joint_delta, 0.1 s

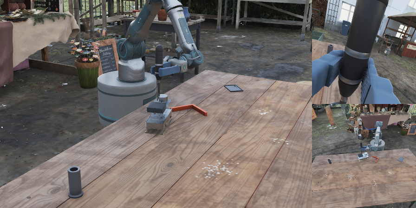R joints 20 32 116 -91 87 -32, 414 -402 266, -30 -95 -3, -95 30 0, 30. Torso joints 77. Base. Camera 1213 -1797 703, -46 82 -34, 87 49 1

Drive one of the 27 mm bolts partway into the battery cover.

R500501501500500503470
